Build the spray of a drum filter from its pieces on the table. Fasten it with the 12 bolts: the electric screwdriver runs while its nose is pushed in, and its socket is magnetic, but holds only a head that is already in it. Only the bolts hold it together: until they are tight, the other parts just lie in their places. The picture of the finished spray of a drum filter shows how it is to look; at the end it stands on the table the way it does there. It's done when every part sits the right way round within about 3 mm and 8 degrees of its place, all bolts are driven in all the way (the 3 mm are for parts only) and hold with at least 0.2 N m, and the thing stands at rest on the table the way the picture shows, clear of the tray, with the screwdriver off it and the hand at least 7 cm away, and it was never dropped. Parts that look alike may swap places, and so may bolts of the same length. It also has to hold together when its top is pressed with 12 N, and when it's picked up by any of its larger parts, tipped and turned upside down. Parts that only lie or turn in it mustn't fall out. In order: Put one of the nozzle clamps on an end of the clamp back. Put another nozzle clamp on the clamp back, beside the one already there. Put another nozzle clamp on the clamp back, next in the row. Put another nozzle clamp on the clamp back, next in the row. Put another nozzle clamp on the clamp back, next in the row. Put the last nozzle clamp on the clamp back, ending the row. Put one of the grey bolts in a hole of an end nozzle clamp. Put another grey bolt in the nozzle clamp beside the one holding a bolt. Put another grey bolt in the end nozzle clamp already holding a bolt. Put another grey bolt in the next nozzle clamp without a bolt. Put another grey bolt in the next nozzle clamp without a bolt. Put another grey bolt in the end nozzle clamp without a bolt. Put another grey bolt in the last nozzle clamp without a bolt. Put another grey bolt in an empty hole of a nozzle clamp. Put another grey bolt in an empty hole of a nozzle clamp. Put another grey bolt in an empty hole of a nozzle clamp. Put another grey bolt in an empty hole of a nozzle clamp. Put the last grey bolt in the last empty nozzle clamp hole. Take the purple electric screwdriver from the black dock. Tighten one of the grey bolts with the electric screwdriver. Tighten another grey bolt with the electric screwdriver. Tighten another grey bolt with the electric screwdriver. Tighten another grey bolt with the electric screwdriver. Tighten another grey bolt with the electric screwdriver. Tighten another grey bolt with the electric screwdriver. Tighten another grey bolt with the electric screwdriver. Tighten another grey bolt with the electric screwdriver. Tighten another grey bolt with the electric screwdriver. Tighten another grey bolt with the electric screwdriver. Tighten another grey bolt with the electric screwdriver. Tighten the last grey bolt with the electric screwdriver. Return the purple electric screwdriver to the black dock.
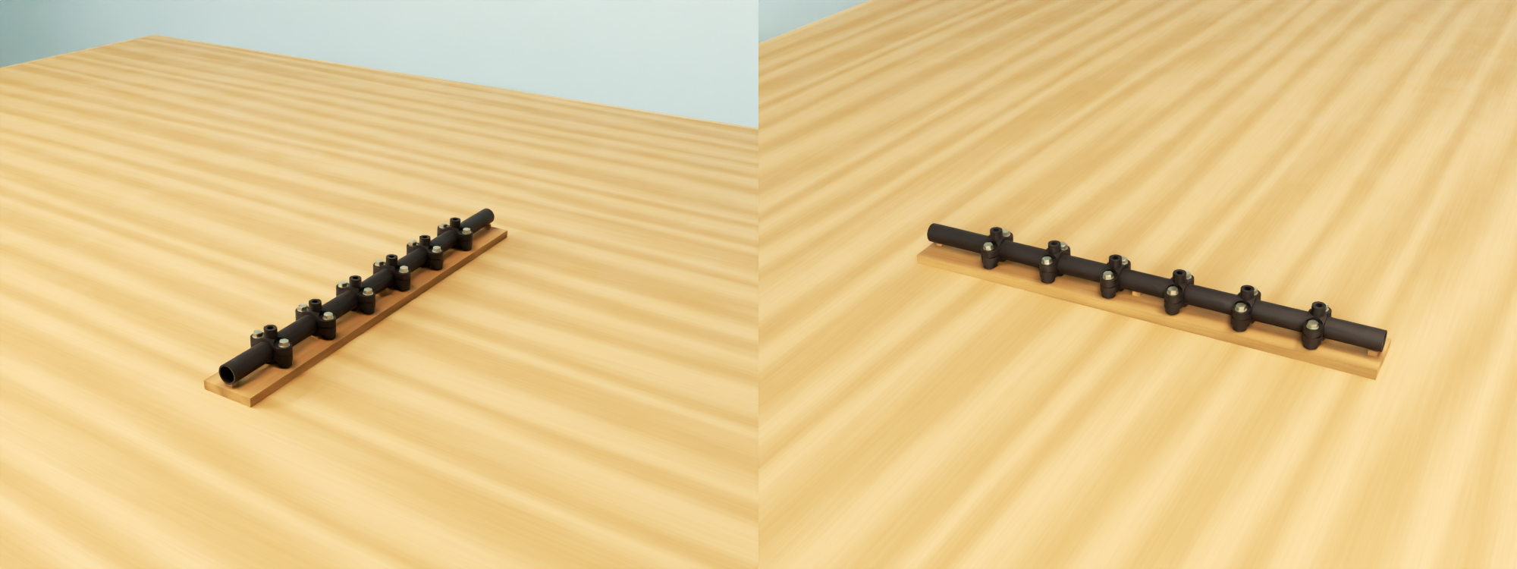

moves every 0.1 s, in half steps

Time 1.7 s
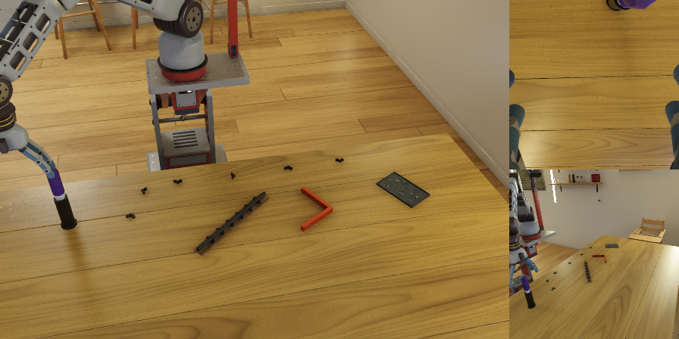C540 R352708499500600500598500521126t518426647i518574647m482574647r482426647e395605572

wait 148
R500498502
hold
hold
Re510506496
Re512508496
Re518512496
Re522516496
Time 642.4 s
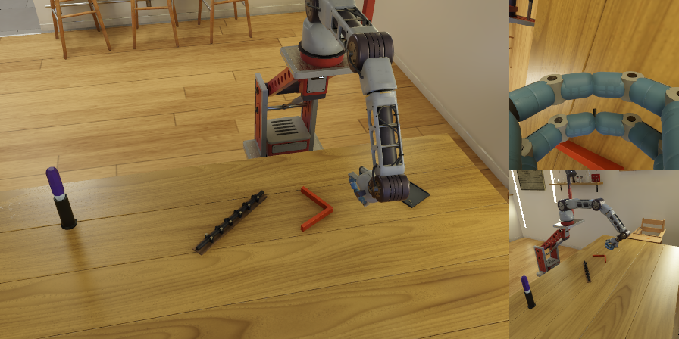C540 R585762548489566574543571444000t518494629i518504629m482507630r482493630e581658571

R466500487492532520500
R466500485492532520500
R464500485492532520500
R464500485492532520500
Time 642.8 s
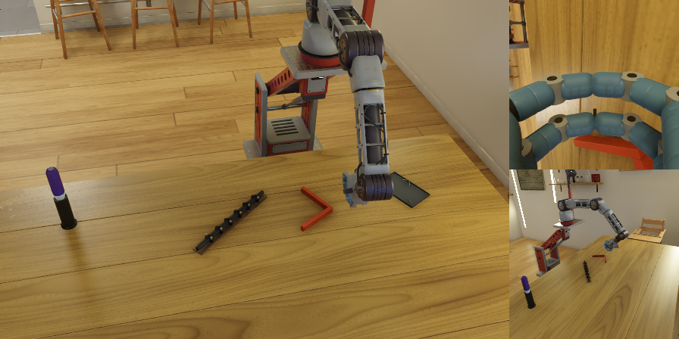C540 R578762545496569572519571433000t518494629i518504629m482507630r482493630e574656570

R462500487494532518500
R464498485494532518500
R464498483494532518500
R466498485494532518500
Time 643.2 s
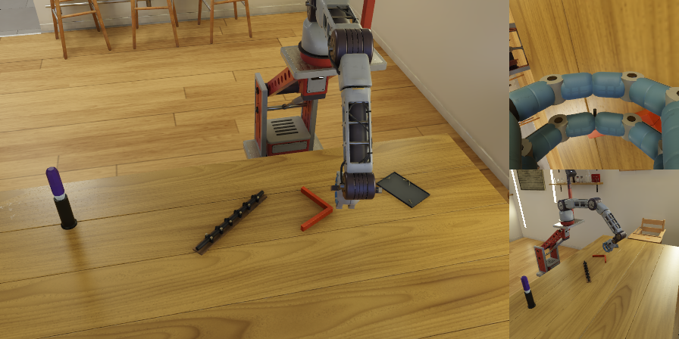C540 R571762542503572569494569428000t518494629i518504629m482507630r482493630e567655570

R464498485494532518500
R464498487494532518500
R462500485494532518500
R462502485496534518500
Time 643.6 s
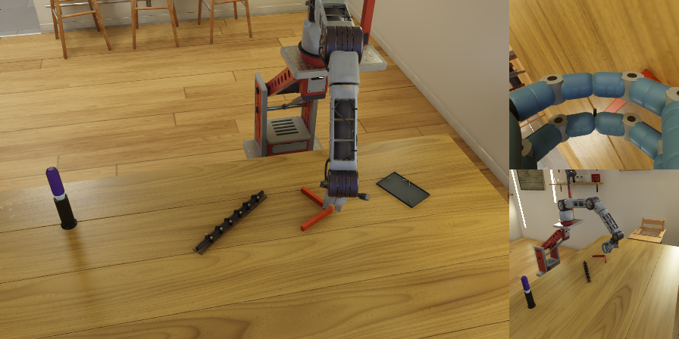C540 R564762539509576565469564430000t518494629i518504629m482507630r482493630e560653570

R462502483496534518500
R462502485496534518500
R462500485496532516500
R462500485496534516500
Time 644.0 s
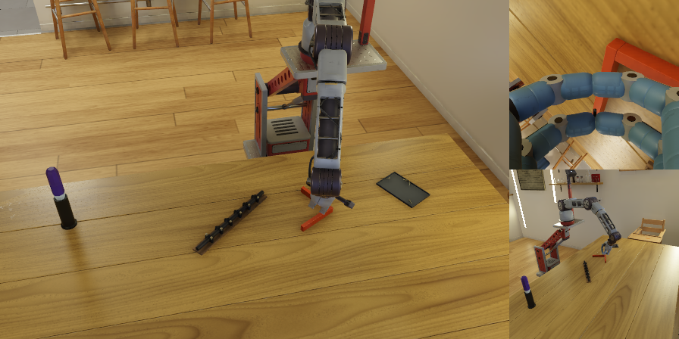C540 R556762536515579560446557438000t518494629i518504629m482507630r482493630e554652570

R462500485498534516500
R462500487498534516500
R462500487498534516500
R462500485498534516500
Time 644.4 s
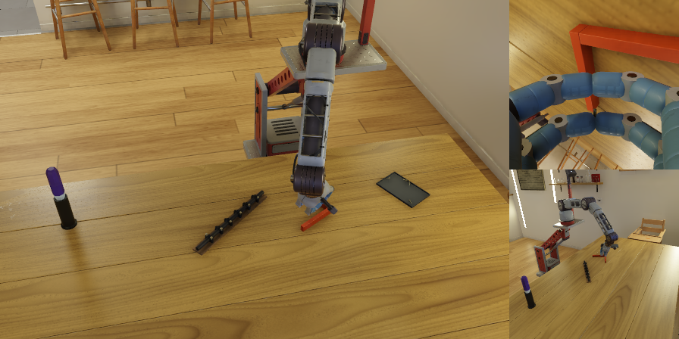C540 R549763533520582555427549453000t518494629i518504629m482507630r482493630e548652571

R460500485498534516500
R460500485498534514500
R458498487498536514500
R458500487498536514500
